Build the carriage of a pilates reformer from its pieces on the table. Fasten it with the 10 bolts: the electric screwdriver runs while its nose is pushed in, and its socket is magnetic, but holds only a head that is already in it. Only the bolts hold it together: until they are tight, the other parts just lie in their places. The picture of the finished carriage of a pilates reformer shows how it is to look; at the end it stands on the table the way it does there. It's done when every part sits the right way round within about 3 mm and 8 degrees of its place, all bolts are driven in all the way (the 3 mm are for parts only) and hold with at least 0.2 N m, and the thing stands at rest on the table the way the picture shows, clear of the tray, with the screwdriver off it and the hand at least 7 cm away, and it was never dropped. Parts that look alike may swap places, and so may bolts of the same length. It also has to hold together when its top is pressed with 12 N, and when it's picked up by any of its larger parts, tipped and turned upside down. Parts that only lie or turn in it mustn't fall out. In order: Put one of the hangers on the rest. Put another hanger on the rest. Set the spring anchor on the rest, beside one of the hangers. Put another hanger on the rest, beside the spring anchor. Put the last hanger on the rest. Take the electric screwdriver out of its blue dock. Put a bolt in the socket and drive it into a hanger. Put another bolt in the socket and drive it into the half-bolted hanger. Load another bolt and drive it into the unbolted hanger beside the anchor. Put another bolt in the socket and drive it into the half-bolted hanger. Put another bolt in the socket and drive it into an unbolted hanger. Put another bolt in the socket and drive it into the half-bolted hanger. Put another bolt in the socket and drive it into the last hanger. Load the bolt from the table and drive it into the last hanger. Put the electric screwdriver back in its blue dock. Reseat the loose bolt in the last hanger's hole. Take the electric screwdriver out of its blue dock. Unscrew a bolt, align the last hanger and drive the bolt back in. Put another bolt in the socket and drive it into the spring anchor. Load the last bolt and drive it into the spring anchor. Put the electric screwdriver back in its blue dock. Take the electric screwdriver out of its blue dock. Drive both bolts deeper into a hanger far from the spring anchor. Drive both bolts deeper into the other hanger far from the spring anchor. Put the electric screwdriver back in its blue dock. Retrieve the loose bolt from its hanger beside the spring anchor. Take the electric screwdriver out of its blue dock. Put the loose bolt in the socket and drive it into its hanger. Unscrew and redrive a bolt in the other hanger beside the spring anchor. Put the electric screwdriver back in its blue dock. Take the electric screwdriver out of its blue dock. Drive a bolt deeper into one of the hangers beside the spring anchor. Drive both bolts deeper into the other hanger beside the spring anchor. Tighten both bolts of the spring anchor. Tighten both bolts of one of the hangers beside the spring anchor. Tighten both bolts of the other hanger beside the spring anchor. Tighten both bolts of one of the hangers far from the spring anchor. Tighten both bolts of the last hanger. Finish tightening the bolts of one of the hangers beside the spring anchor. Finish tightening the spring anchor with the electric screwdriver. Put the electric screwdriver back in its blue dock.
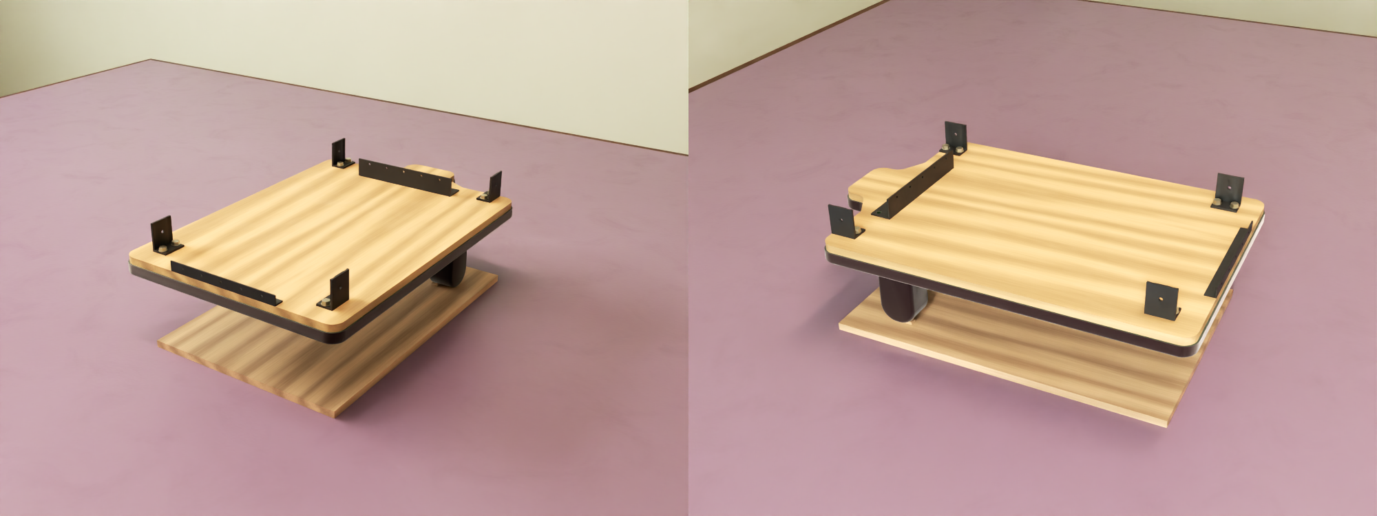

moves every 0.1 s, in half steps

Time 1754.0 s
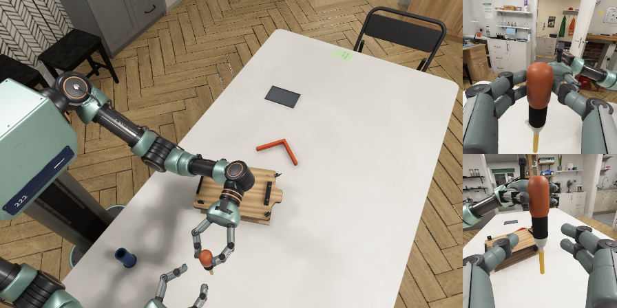C556 R466705291567500575575502433056t500463646i512536647m488536647e360719288 L476693303464506407407497536027t500522645i512478646m488478646e430711395

B500481500
hold
R501498504 L501496504
hold
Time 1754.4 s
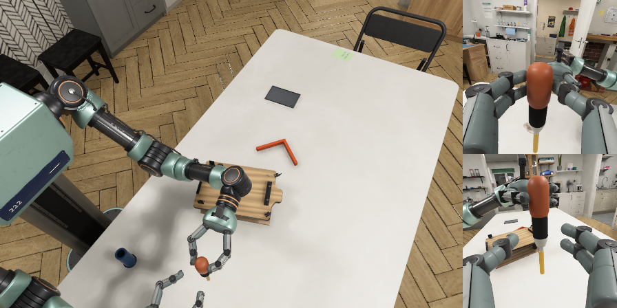C556 R464705289567500575575502433056t500463646i512536647m488536647e357719284 L475693300464506407407497536027t500522645i512478646m488478646e427711390

hold
hold
hold
hold
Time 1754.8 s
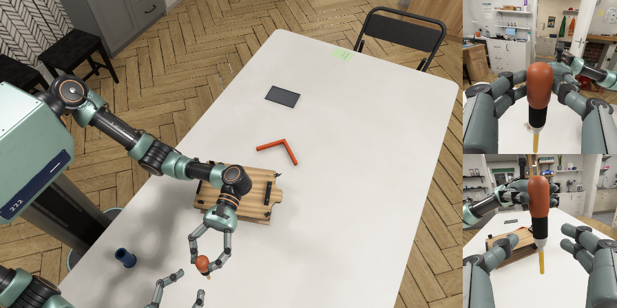C556 R464705289567500575575502433056t500463646i512536647m488536647e357719284 L475693300464506407407497536027t500522645i512478646m488478646e427711390

hold
hold
hold
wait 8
L495496504
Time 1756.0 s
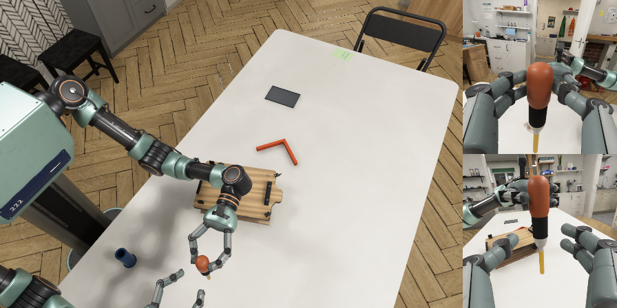C556 R464705289567500575575502433056t500463646i512536647m488536647e357719284 L475693301464506407407497536027t500522645i512478646m488478646e427711390

L490496513500502500500
L479496528500504500500
L463496545497508500500
L447498556497510500500
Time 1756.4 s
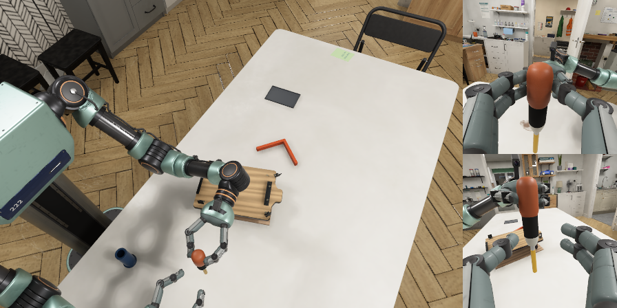C556 R465705289567500575575502433056t500463646i512536647m488536647e357719284 L471692306462505408408497538027t500522645i512478646m488478646e426714394

L429502562500512500500
L414506556500516500500
L404514546500518500500
L403518534499516498500
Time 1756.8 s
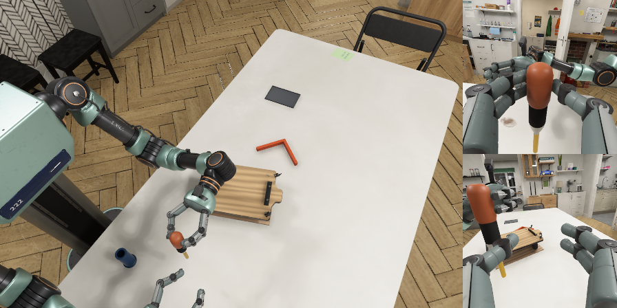C556 R464705289567500575575502433056t500463646i512536647m488536647e357719284 L455694317453505412412498547027t500522645i512478646m488478646e418722404

L399520525499516498500
L395518520500516500500
L394516521500516500500
L393512527499516498500
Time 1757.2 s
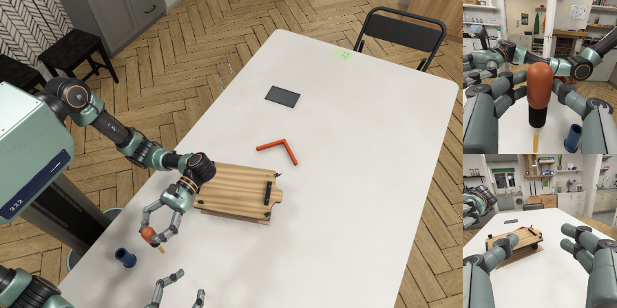C556 R464705289567500575575502433056t500463646i512536647m488536647e357719284 L434699322445506417417498555027t500522645i512478646m488478646e405730408

L392506532499516498500
L399502532499514498500
L410500529499512498500
L425498526498510501500
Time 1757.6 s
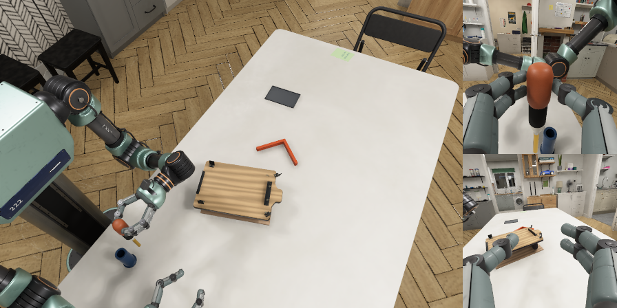C556 R464705289567500575575502433056t500463646i512536647m488536647e357719284 L414700328437506422422500563027t500522645i512478646m488478646e391734412

L447498522
L468498514500504500500
L486496508
hold
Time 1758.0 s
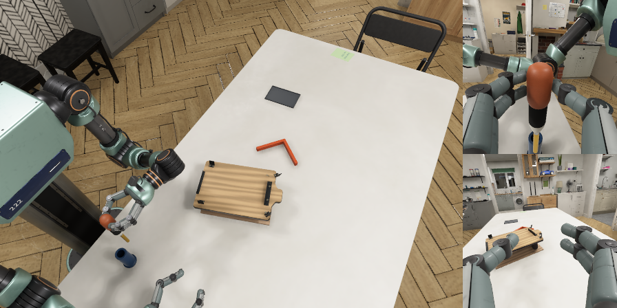C556 R464705289567500575575502433056t500463646i512536647m488536647e358719284 L406700331435505424424499565027t500522645i512478646m488478646e386735414

L498498501
hold
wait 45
L497498500
L492498496
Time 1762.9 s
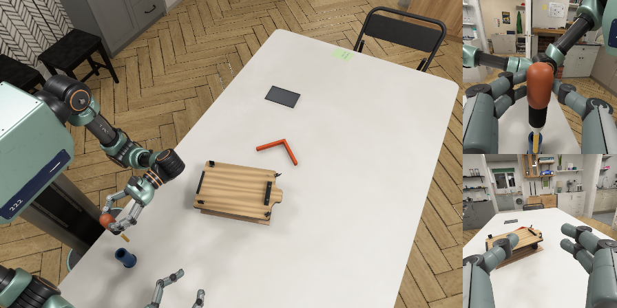C556 R464705289567500575575502433056t500463646i512536647m488536647e357719284 L406700331435505424424499565027t500522645i512478646m488478646e386735414

L487498490
L480498480498500501500
L475502473
L474510472
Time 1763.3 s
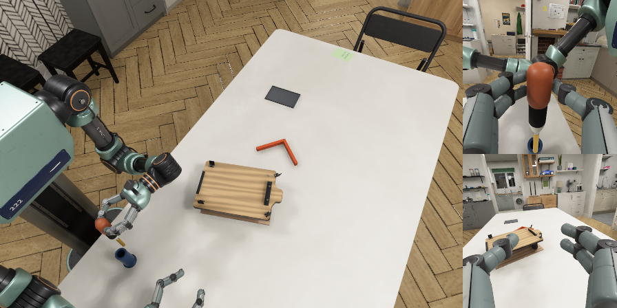C556 R464705289567500575575502433056t500463646i512536647m488536647e357719284 L403700328435504424424499565027t500522645i512478646m488478646e380736407

L477520475
L484534485
L490544493
L497554500
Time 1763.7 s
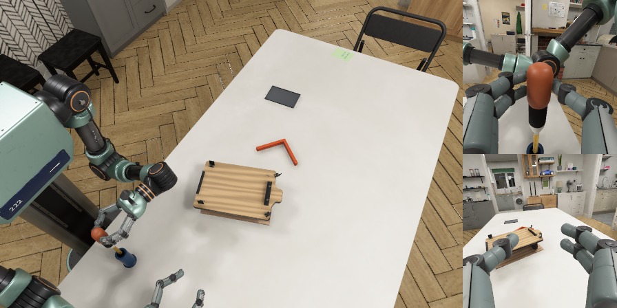C556 R464705289567500575575502433056t500463646i512536647m488536647e357719284 L399707324435504424424499565027t500522645i512478646m488478646e372736401

L498560501
L498560501500500500500
L497558500
L499546498
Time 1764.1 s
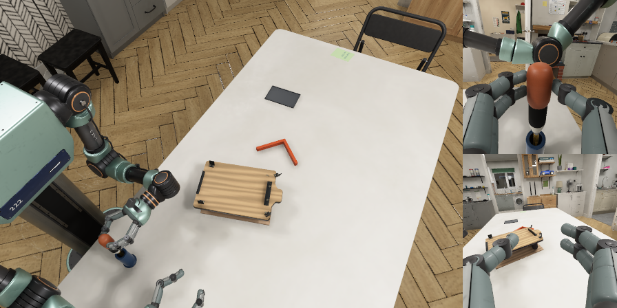C556 R464705289567500575575502433056t500463646i512536647m488536647e358719284 L399720323435504424424499565027t500522645i512478646m488478646e369736404

L497534500
L498518501
L500508503
hold
